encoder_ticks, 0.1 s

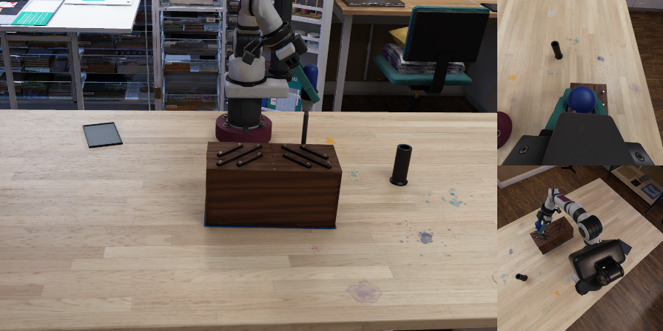R joints 3 15 97 14 84 -125, 390 118 296, 6 57 -82, 100 -10 1, 35. Camera 1669 -161 808, -87 9 -48, 8 100 4
2084,2215,3155,2202,2999,622,35

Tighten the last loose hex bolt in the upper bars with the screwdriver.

2085,2219,3161,2207,2993,618,25
